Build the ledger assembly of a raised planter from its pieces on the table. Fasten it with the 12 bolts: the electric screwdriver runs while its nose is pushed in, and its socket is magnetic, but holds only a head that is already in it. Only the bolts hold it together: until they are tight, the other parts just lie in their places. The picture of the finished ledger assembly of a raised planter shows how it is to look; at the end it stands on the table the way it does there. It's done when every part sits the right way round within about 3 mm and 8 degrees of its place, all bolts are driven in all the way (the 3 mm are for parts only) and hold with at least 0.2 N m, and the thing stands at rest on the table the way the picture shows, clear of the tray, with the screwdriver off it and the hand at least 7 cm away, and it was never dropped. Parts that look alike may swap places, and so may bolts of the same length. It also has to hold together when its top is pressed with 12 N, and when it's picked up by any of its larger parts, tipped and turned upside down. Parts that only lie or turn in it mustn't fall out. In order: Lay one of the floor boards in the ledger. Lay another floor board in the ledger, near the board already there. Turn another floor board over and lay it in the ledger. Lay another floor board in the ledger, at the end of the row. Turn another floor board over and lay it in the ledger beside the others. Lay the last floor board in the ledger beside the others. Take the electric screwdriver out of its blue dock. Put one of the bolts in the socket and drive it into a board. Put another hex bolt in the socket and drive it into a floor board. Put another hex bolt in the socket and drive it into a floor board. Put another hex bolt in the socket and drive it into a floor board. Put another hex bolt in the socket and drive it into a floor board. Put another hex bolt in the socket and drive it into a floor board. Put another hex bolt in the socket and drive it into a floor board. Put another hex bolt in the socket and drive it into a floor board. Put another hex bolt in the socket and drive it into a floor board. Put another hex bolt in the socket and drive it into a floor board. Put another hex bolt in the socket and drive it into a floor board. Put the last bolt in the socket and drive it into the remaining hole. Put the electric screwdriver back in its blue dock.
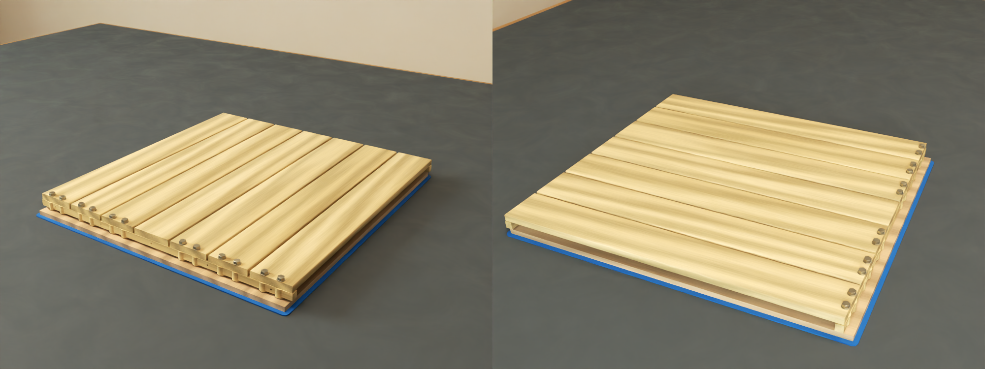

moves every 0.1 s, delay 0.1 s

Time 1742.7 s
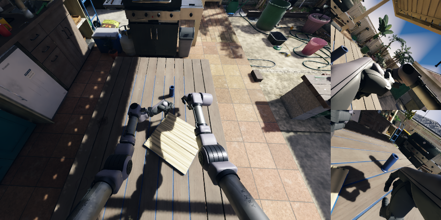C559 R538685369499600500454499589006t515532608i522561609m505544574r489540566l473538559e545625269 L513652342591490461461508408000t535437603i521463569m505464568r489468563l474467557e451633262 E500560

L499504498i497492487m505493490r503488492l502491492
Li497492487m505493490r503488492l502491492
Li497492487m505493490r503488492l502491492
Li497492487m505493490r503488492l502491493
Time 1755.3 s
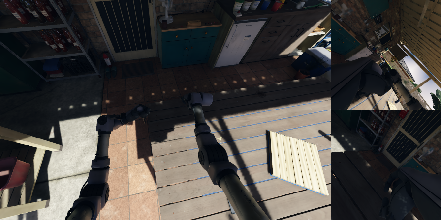C560 R535685367499600500452500588006t515532608i522561609m505544574r489540566l473538559e547624269 L478636321594489468468507405000t535437603i521463569m505464568r489467563l474467557e429647236 E500560

Li497492488m505493490r503488492l502491492 B460509558
Li497492487m505493490r503488492l502491492 B464508552
Li497492487m505493490r503488492l502491492 B467508547
Li497492487m505493490r503488492l502491492 B472507541
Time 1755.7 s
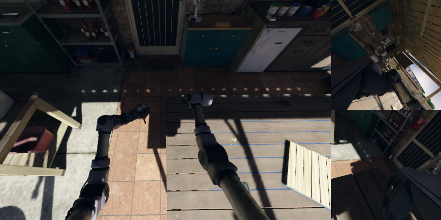C560 R535685368499600500452500587006t515532608i522561609m505544574r489540566l473538559e547625270 L478637322594489468469507405000t535437603i521463569m505464568r489467563l474467557e429647235 E500560

Li497492487m505493490r503488492l502491492 B476506535
Li497492488m505493490r503488492l502491492 B480505529
Li497492488m505493490r503488492l502491492 B484504523
Li497492487m505493490r503488492l502491492 B488503517
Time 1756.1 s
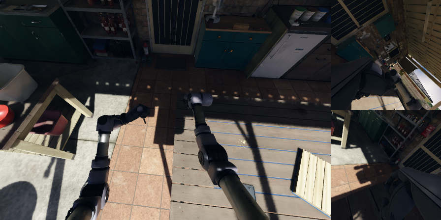C560 R538684369499600500452500588006t515532608i522561609m505544574r489540566l473538559e548624270 L481636323594489468468507405000t535437603i521463569m505464568r489467563l474467557e431646235 E500560

Li497492487m505493490r503488492l502491492 B493502510
Li497492487m505493489r503488492l502491492
Li497492487m505493489r503488492l502491492
Li497492488m505493490r503488492l502491492
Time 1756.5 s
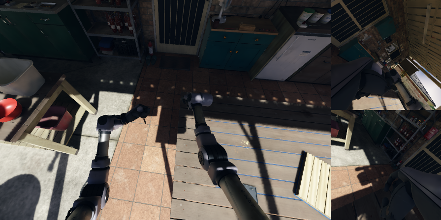C560 R536690365499600500454500589006t515532608i522561609m505544574r489540566l473538559e543629265 L478641321593489465465507406000t535437603i521463569m505464568r489467563l474467557e425652233 E500560

Li497492488m505493490r503488492l502491492
Li497492488m505493490r503488492l502491492
Li497492487m505493490r503488492l502491492
Li497492487m505493490r503488492l502491492
Li497492487m505493490r503488492l502491492
Li497492488m505493490r503488492l502491492
Li497492488m505493490r503488492l502491492
Li497492487m505493490r503488492l502491492
R501500499500499500500 Li497492487m505492490r503489492l502491492
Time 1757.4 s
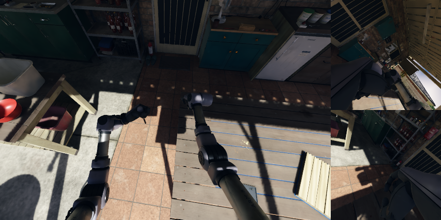C560 R536690365499600500454500589006t515532608i522561609m505544574r489540566l473538559e543630265 L478641321593489465465507406000t535437603i521463569m505464568r489467563l474467557e425652233 E500560

R509501487500494500500 Li497492487m505492490r503489492l502491492
R520502472500487500500 Li497492488m505492490r503488492l502491492
R525503464500483500500 Li497492488m505493490r503488492l502491492
R526503463500482500500 Li497492487m505493490r503488492l502491492
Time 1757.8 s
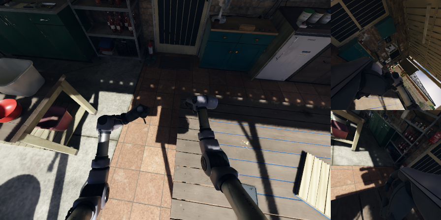C560 R542690357499600500443499582006t515532608i522561609m505544574r489540566l473538559e546635261 L478641320593489465465507406000t535437603i521463569m505464568r489467563l474467557e425652233 E500560

R525503463499481501500 Li497492487m505493490r503488492l502491492
R525504463499481501500 Li497492487m505492490r503488492l502491492
R527504463499481500500 Li497492488m505492490r503489492l502491492
R526503464499482500500 Li497492488m505492490r503489492l502491492
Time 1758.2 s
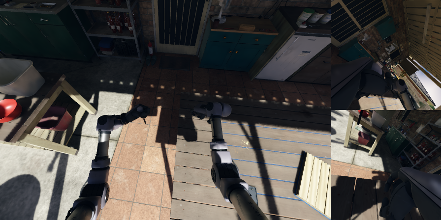C560 R554692339500600500421499561006t515532608i522561609m505544574r489540566l473538559e560645247 L478641320593489465465507406000t535437603i521463569m505464568r489467563l474467557e425652233 E500560

R525503464500482501500 Li497492487m505493490r503488492l502491492
R525504462499482501500t500499500i500501500 Li497492487m505493490r503488492l502491492
R526504462499482500500 Li497492487m505493490r503488492l502491492
R526503463499481500500 Li497492488m505492490r503488492l502491492
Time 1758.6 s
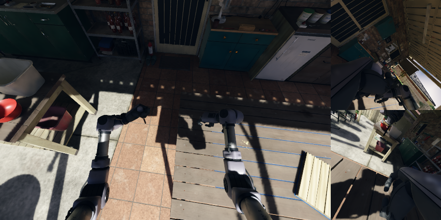C560 R565694322500600501407499537006t515531608i522562609m505544574r489540566l473538559e573648237 L478641321593489465465507406000t535437603i521463569m505464568r489467563l474467557e425652233 E500560

R526503463499481501500 Li497492488m505492490r503488492l502491492
R527504462499482501500 Li497492487m505492490r503489492l502491492
R528504461499482500500 Li497492487m505493490r503489492l502491492
R526504462499482500500 Li497492487m505493490r503489492l502491492
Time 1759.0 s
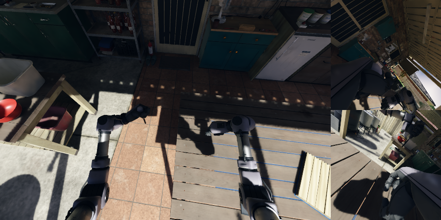C560 R577695305500600500401500510007t515531608i522562609m505544574r489540566l473538559e586647228 L478641320593489465465507406000t535437603i521463569m505464568r489467563l474467557e425652233 E500560

R526504462499481501500 Li497492488m505492490r503488492l502491492
R525504463500482501500 Li497492488m505492490r503488492l502491492
R526503462500482500500 Li497492488m505492490r503488492l502491492
R527502462499482500500 Li497492487m505493490r503488492l502491492
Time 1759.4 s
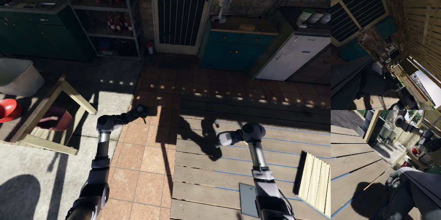C560 R588697289499600501402499483007t515531608i522562609m505544574r489540566l473538559e597644218 L478641321593489465465507406000t535437603i521463569m505464568r489467563l474467557e425652233 E500560

R527503462499482500500 Li497492487m505493490r503489492l502491492
R526504463499482500500 Li497492487m505492490r503489492l502491492
R525504463499482500500 Li497492488m505492490r503488492l502491492
R525504463500482500500 Li497492488m505492490r503488492l502491492
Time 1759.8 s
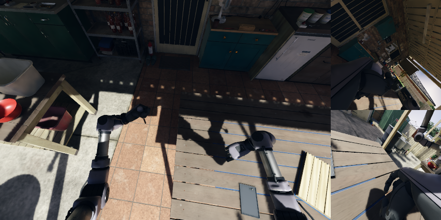C560 R599698272499600500410499456007t515531608i522562609m505544574r489540566l473538559e607639208 L478641321593489465465507406000t535437603i521463569m505464568r489467563l474467557e425652233 E500560

R525503464500482500500 Li497492487m505493490r503488492l502491492
R524503466499482500500 Li497492487m505493490r503488492l502491492
R525503465499482500500 Li497492487m505492490r503488492l502491492
R527503462500482500500t500499500i500501500 Li497492488m505492490r503488492l502491492
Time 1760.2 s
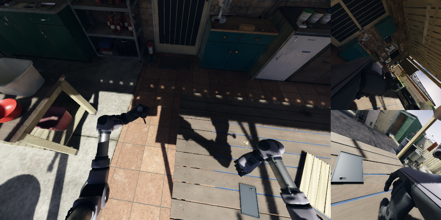C560 R610700256499600500426499433007t515531608i522562609m505544574r489540566l473538559e614632199 L478641321593489465465507406000t535437603i521463569m505464568r489467563l474467557e425652233 E500560

R527504463500483500500 Li497492488m505492490r503488492l502491492
R527505464500482500500 Li497492487m505492490r503489492l502491492
R526507464499482500500 Li497492487m505493490r503489492l502491492
R523509466499484500500 Li497492487m505493490r503488492l502491492
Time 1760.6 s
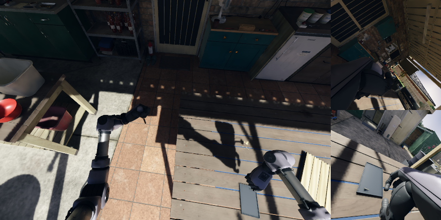C560 R622702239499600500446499416008t515530608i522563610m505544574r489540566l473538559e621623190 L478641321593489465465507406000t535437603i521463569m505464568r489467563l474467557e425652233 E500560

R515517475500489500500 Li497492488m505492490r503488492l502491492
R507525488500494499500 Li497492488m505492490r503488492l502491492
R501528496 Li497492487m505492490r503488492l502491492
R499525500 Li497492487m505492490r503488492l502491492
